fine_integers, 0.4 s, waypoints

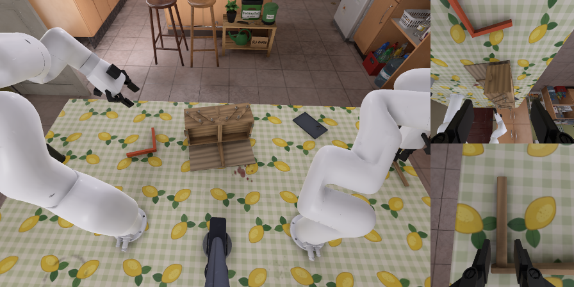R 380 -780 46, -45 2 -89, -4 100 4, 32. L 479 353 256, 0 -57 -82, 100 0 0, 75. Camera -89 3 796, 55 2 -83, 4 -100 0
37993,-77967,4648,724,-26752,-401,3222,47861,35269,25585,18740,18729,-5865,7519

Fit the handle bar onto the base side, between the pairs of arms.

38044,-77992,3083,707,-26786,-348,3221,47862,35268,25589,18738,18729,-5867,7520
